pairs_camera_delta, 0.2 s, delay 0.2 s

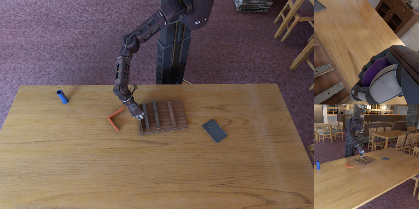R -98 57 1146, 14 44 89, 60 68 -43, 16, tips 18 23 104, 19 49 104, 5 55 104, -9 37 47, -18 35 43. Base. Camera 1180, 2 -52 -85

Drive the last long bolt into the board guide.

position x=-1 y=+2 z=+0 rotation rx=+0.0 ry=+0.0 rz=-0.3 grip=-15 thumb thumb_x=-2 thumb_y=+28 thumb_z=-12 index index_x=-1 index_y=-8 index_z=-4 middle middle_x=-1 middle_y=-13 middle_z=-5 ring ring_x=+0 ring_y=+0 ring_z=+0 little little_x=+0 little_y=+0 little_z=+0 | base forward=+0 left=+0 turn_left=+0.0
